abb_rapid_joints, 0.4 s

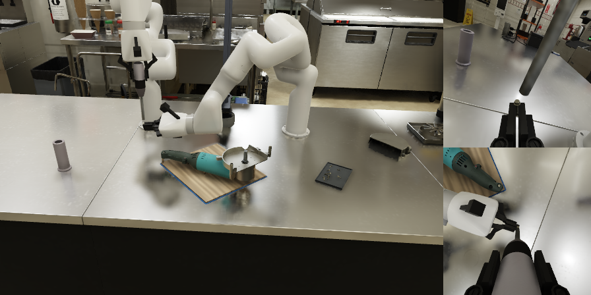R joints 10 -58 -3 148 -1 79 -10, 299 -300 315, 17 6 -98, 31 -95 -1, 37. L joints 32 39 29 117 136 51 -155, 296 -278 109, -4 -99 -11, -94 0 34, 2. Camera 1468 48 674, -88 -3 -48, -5 100 3
T_ROB_R: MoveAbsJ [9.9,-58.0,-3.2,148.1,-0.5,79.5,-9.8], vmax, fine, tool0;
T_ROB_R: g_MoveTo 37.5;
T_ROB_L: MoveAbsJ [31.8,39.1,28.8,116.8,136.1,51.5,-154.6], vmax, fine, tool0;
T_ROB_L: g_MoveTo 2.0;

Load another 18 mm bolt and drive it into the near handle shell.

T_ROB_R: MoveAbsJ [9.9,-57.9,-3.2,147.9,-0.5,79.7,-9.8], vmax, fine, tool0;
T_ROB_R: g_MoveTo 0.0;
T_ROB_L: MoveAbsJ [31.8,38.6,28.9,116.9,136.1,51.1,-154.3], vmax, fine, tool0;
T_ROB_L: g_MoveTo 0.0;
